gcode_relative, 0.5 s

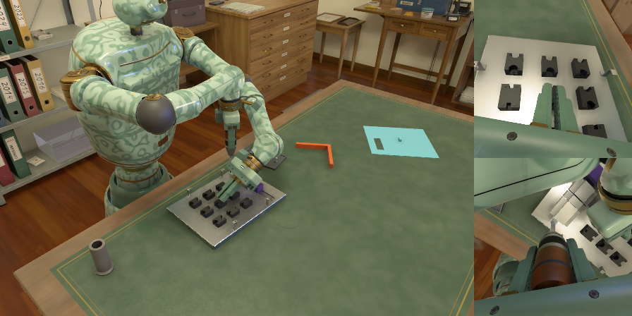R 452 -17 149, 1 -1 -100, 57 -82 1, 38. L 502 -168 49, -41 -70 -58, -87 50 0, 6. Base. Camera 930 -903 775, -38 73 -57, 89 45 -1

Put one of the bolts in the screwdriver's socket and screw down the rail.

T1 G91 G1 X-0.5 Y-0.6 Z-1.5 A0.0 B0.0 C0.0 S27.7
T2 G91 G1 X-0.6 Y-0.4 Z-3.1 A0.0 B0.0 C0.0 S7.8
